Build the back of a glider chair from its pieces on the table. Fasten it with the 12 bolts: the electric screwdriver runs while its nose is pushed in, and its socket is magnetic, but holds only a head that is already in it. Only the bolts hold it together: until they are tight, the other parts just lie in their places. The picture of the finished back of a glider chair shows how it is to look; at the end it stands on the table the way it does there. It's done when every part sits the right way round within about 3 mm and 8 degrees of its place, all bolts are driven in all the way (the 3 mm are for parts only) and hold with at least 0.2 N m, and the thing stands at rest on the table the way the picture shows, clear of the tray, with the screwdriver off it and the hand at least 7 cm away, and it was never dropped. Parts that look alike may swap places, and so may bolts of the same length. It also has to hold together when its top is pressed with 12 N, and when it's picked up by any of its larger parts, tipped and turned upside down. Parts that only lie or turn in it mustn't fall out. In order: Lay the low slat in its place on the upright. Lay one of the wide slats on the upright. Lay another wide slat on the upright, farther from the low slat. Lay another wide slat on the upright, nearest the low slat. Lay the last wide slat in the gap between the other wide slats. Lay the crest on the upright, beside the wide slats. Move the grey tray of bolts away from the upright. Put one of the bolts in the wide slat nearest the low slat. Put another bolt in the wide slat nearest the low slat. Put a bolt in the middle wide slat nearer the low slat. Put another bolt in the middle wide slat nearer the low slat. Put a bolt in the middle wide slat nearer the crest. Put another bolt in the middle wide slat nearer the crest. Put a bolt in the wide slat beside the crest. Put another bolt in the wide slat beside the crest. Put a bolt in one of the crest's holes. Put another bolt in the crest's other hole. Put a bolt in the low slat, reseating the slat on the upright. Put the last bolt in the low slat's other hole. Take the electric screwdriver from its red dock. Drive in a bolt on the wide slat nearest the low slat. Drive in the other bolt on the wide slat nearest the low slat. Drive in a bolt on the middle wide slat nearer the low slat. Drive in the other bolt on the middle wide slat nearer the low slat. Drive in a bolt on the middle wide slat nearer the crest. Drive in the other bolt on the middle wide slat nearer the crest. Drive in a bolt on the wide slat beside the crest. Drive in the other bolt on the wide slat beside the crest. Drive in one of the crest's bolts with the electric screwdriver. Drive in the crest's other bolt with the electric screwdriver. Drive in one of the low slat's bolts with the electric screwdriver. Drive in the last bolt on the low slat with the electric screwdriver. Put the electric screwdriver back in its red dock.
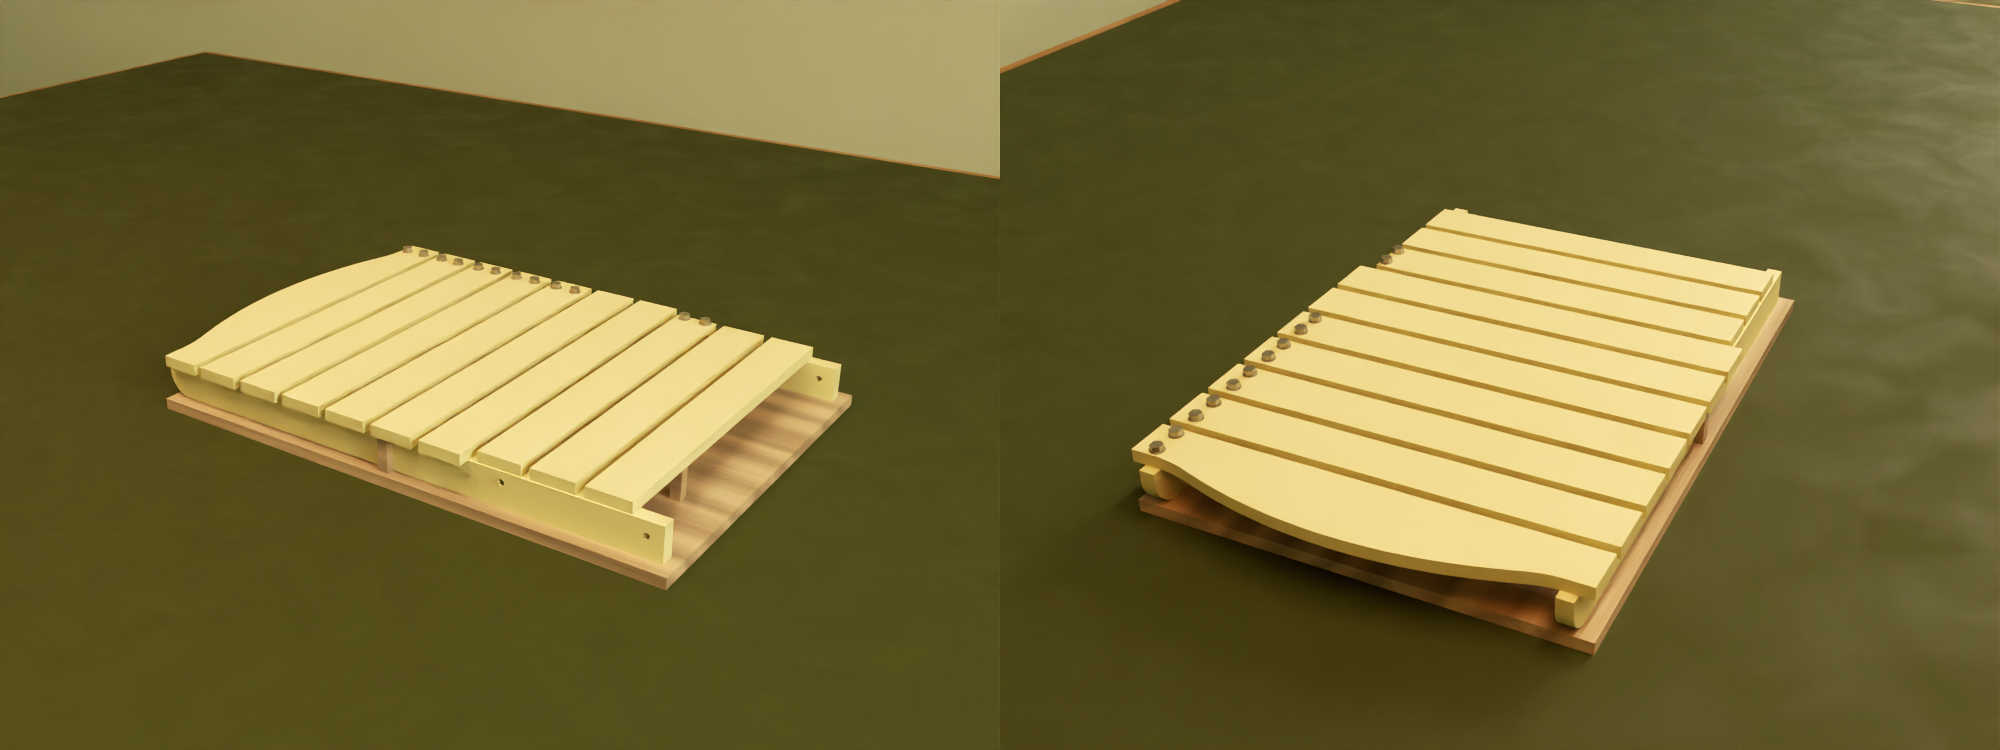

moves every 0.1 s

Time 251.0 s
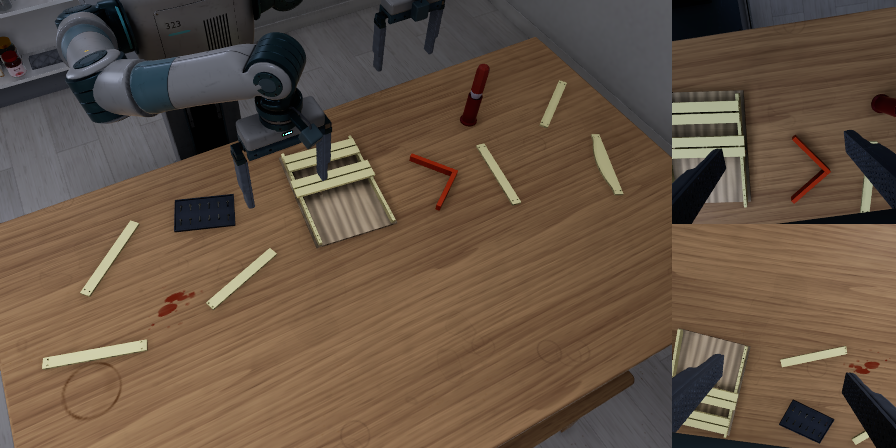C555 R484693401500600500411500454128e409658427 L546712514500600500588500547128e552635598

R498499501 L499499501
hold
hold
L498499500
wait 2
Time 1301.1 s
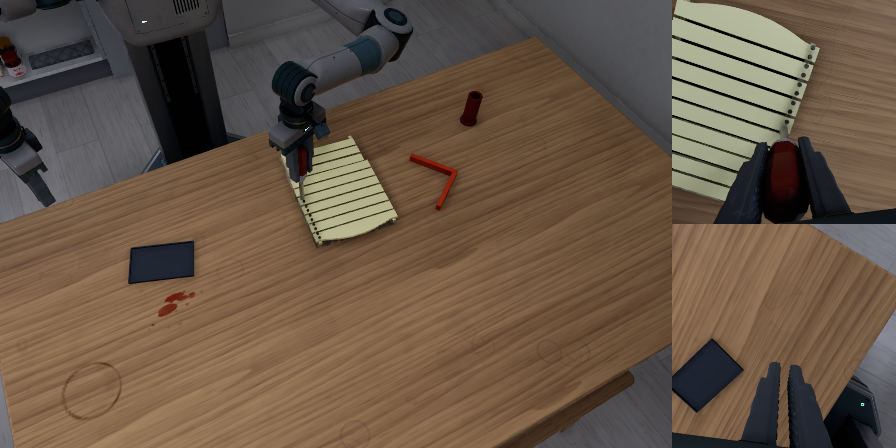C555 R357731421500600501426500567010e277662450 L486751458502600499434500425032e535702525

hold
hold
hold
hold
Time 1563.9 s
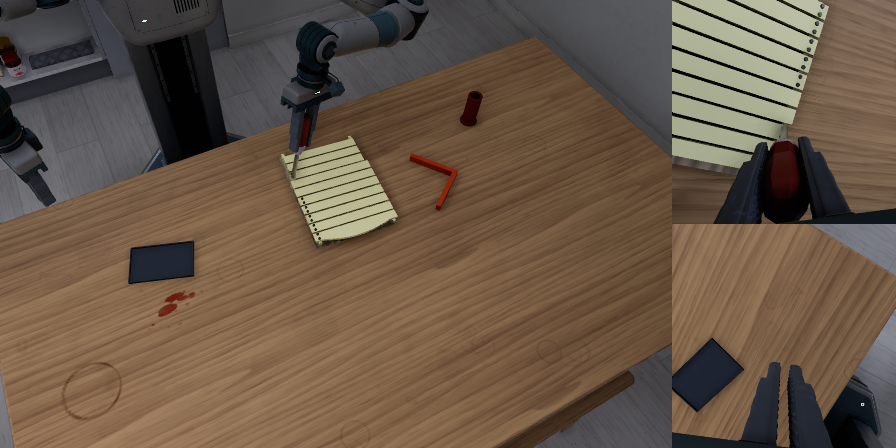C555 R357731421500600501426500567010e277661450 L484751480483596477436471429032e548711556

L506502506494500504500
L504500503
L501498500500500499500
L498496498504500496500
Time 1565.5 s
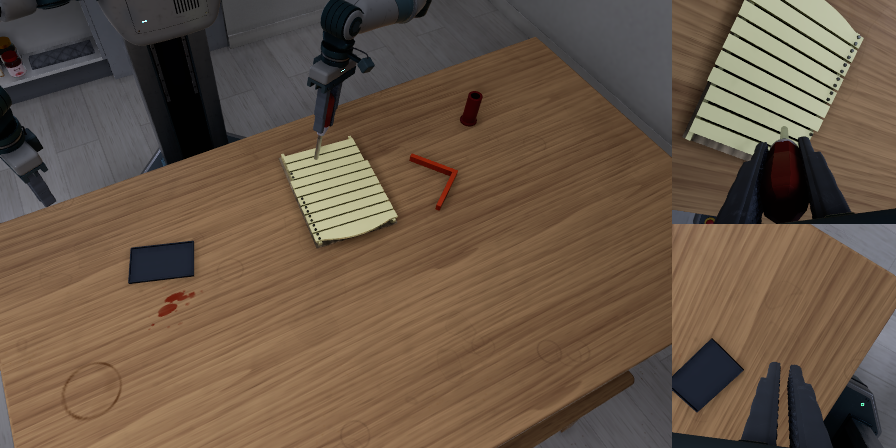C555 R357731421500600501426500567010e277661450 L501741487486597481448477418032e554702566

L556489528505484500500
L558489529505483500500
L558488529506483500500
L558488529506483499500
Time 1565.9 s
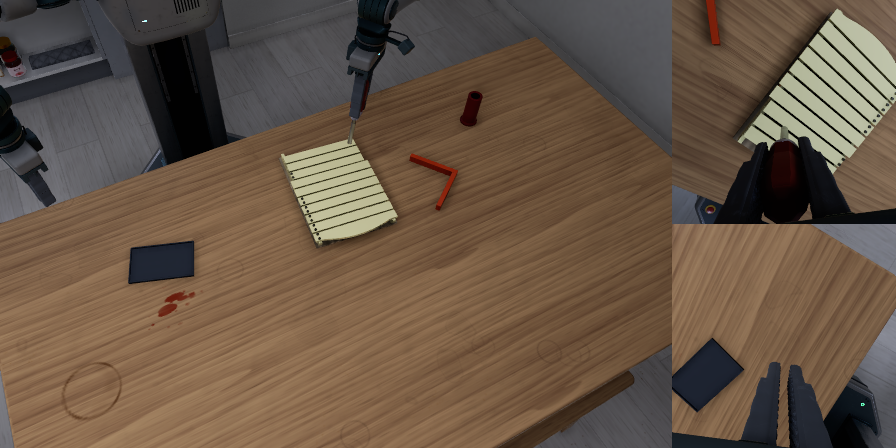C555 R357731421500600501426500567010e277661450 L521737497489598485467482407032e557696582

L558488528505483499500
L557488527505483499500
L556488527505483499500
L556488528505483499500
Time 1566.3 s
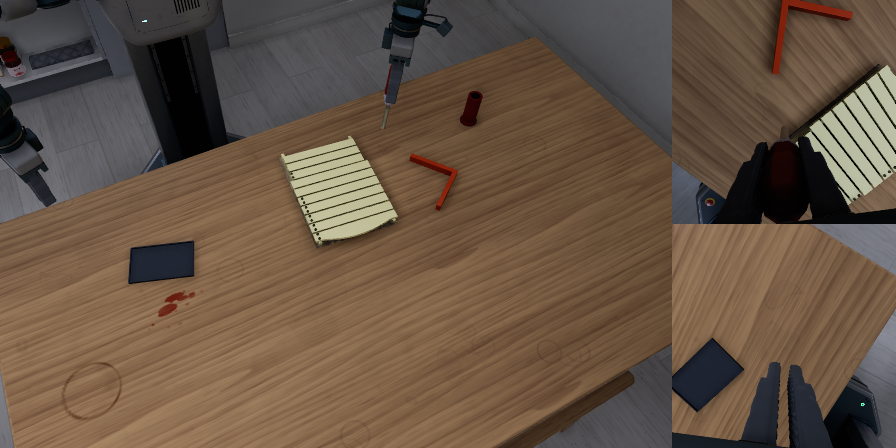C555 R357731421500600501426500567010e277661450 L542733507493599489487489401032e558690594

L556487530504483498500
L557487530504483498500
L557487530504483498500
L557488530504483498500
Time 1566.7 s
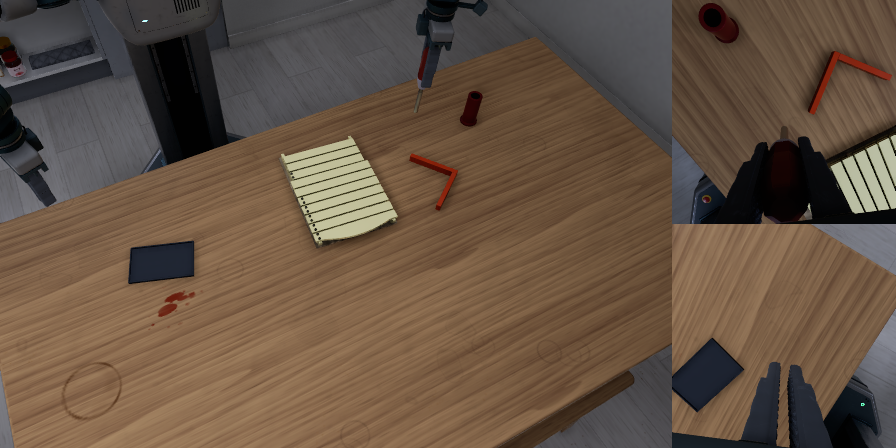C555 R357731421500600501426500567010e277661450 L563730517496600493508494401032e557686603

L557489529504482497500
L558489529504482497500
L557489528504483497500
L556488527504484497500
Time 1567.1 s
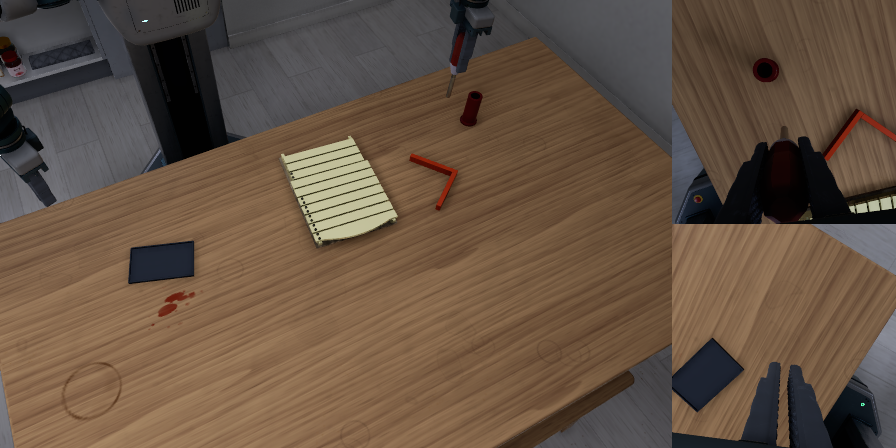C555 R358731421500600501426500567010e277661450 L584726528499600498530498404032e557683606

L551489525503485496500e501493495
Re502500499 L544490522503487497500
L534492518503489497500e502496494
Re502504499 L524495513502492498500
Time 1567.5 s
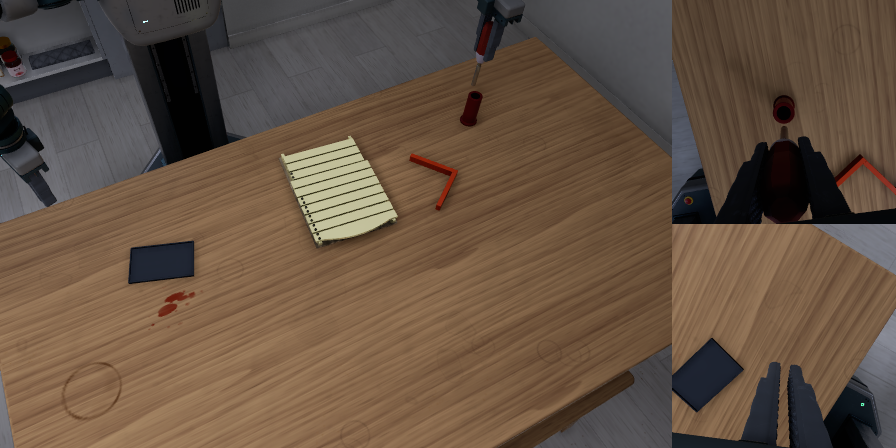C555 R358732422500600501426500567010e277662450 L599724535501600501544501410032e557682605

L515494507e501495496
Re502496498
L501499502e500504497
L499497501500500499500
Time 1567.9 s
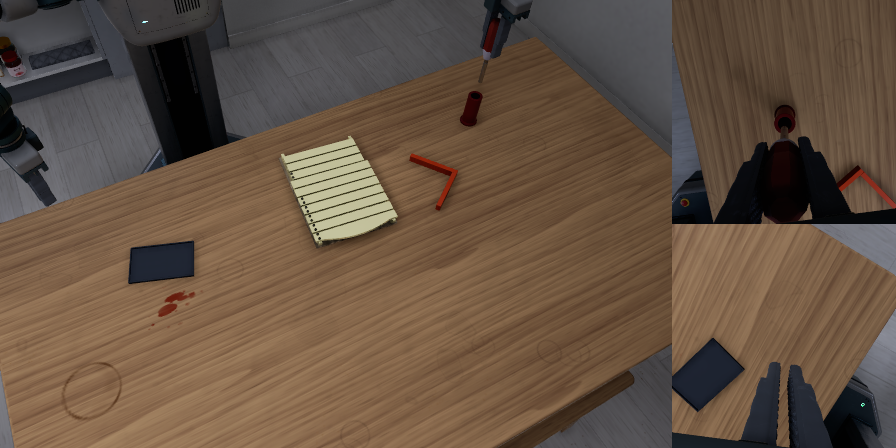C555 R358731421500600501426500567010e277662450 L602723537502600502546500411032e557680604

hold
hold
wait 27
L499498500
L499500500
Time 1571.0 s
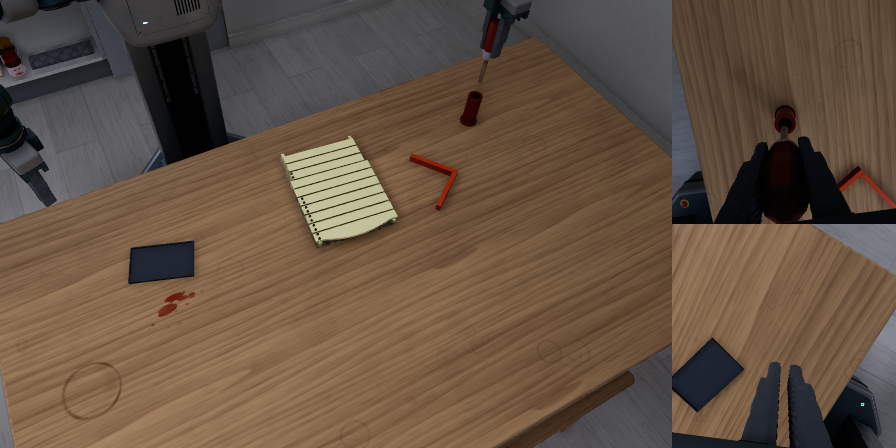C555 R358731421500600501426500567010e277662450 L602723536503600502546500411032e557681604

L499504500
L498509500
L498514499
L498519499
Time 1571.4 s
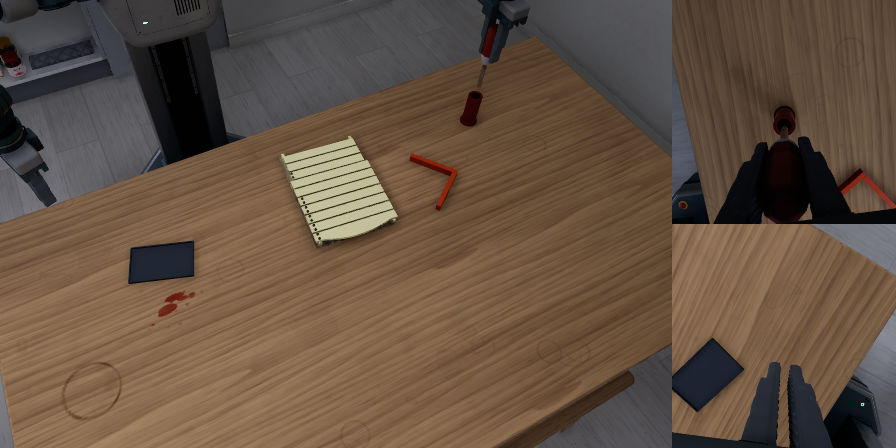C555 R358731421500600501426500567010e277662450 L602728536503600502546500411032e557682605

L497524498
L497527499
L497530500
L498532501
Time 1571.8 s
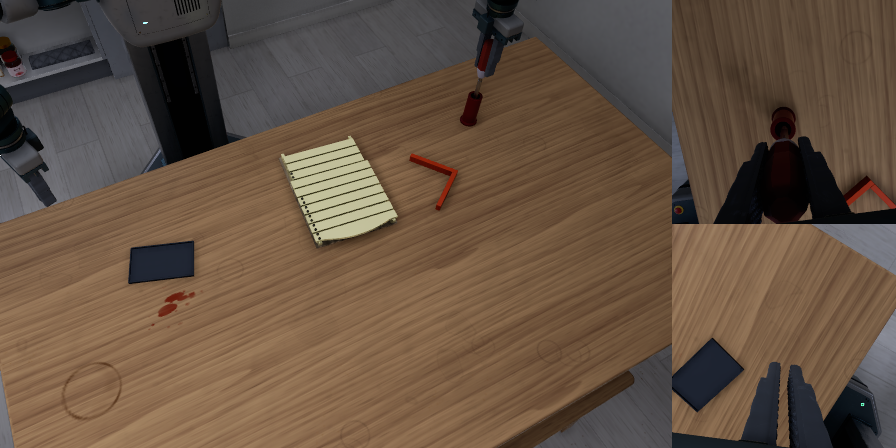C555 R358731421500600501426500567010e277662450 L602738535503600502546500411032e557684606

L498534502
L499533501
L499529501
L499521500
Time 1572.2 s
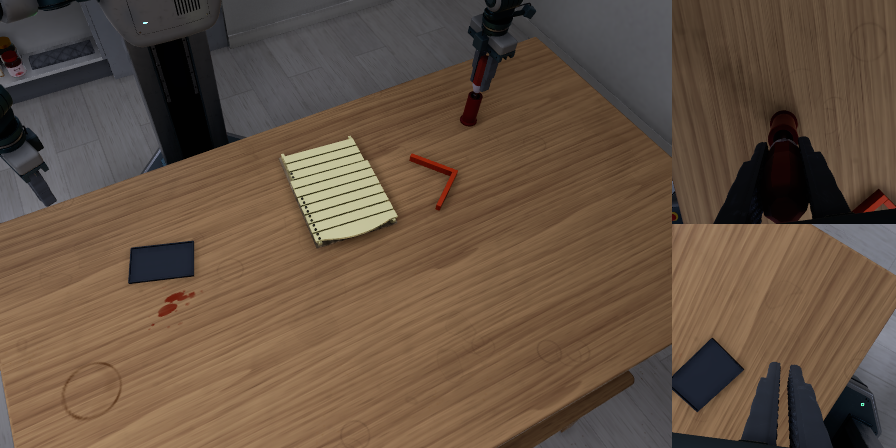C555 R358731421500600501426500567010e277662450 L602751536503600502546500411032e556687608

L499514500
L499507501
hold
hold
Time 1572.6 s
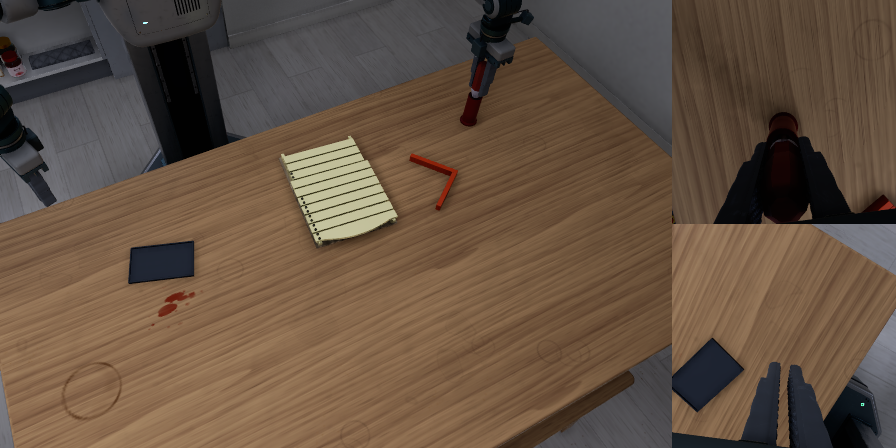C555 R358731421500600501426500567010e277662450 L602754536503600502546500411032e556688608

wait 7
L498499500
L498500500
L498502500
L498503501
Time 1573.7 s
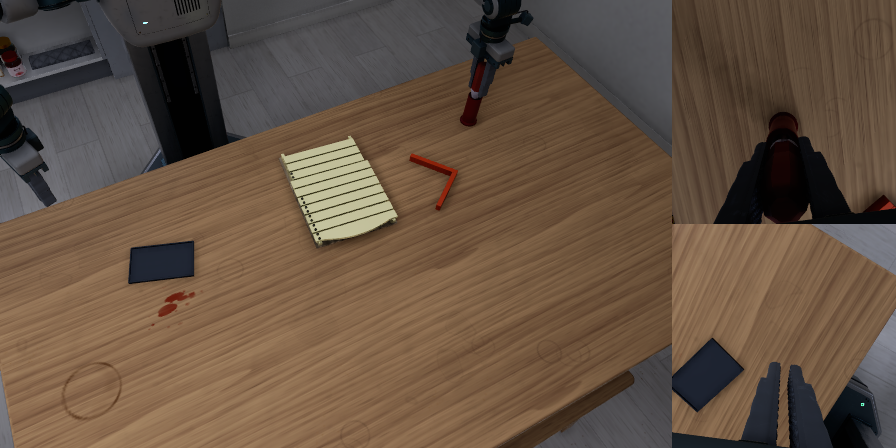C555 R358731421500600501426500567010e277662450 L602754535503600502546500411032e556688608

L498504501
L499498501
hold
hold
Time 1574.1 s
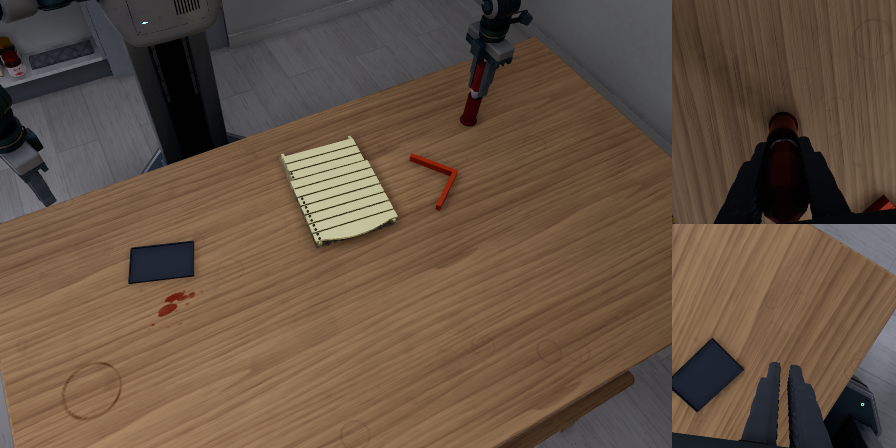C555 R358731421500600501426500567010e277662450 L602754536503600502546500411032e556688608

hold
hold
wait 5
L498498500
L498499500
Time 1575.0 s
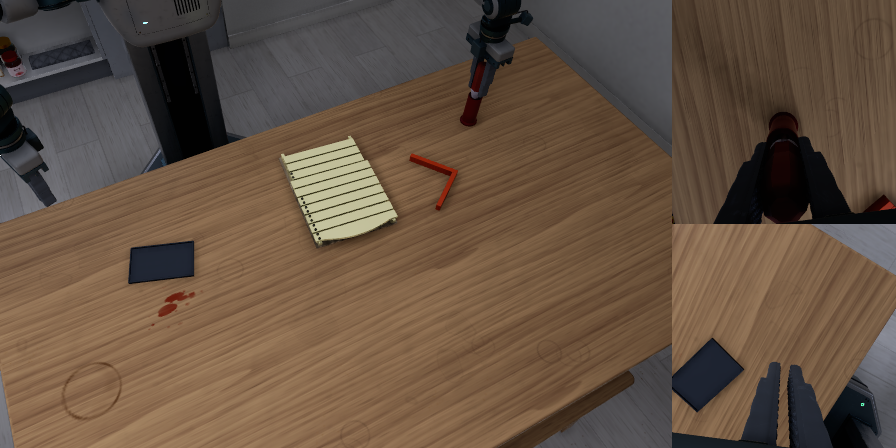C555 R358731421500600501426500567010e277662450 L602754536503600502547500411032e556688608

hold
L499500501
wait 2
L498500501
hold
L499500501
L500500501
